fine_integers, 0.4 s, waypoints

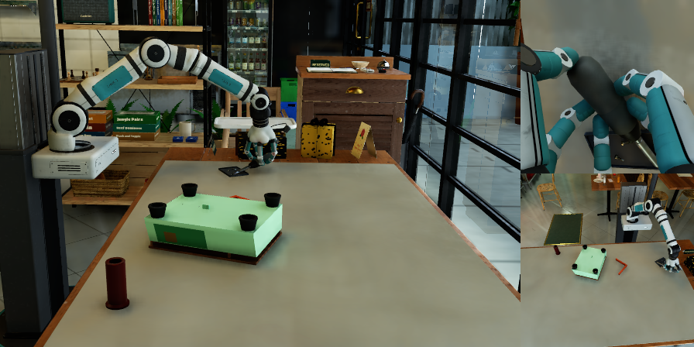R 707 256 45, 6 26 -96, -70 -68 -23, 58, tips 0 -56 145, 20 -4 145, 19 20 144, -22 17 143, -20 -5 145. Base. Camera 712 -1854 573, -1 96 -27, 100 1 2
70683,25606,4544,-26516,11001,627,5802,0,-5570,14510,2031,-437,14543,1879,1995,14353,-2192,1731,14290,-2020,-520,14549,0,0,0

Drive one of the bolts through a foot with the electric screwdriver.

71262,24625,4258,-25150,11147,3259,4340,0,-2303,13578,-2416,-987,11040,-1764,897,12271,1564,1198,12561,2393,-1596,11048,-5,-14,0
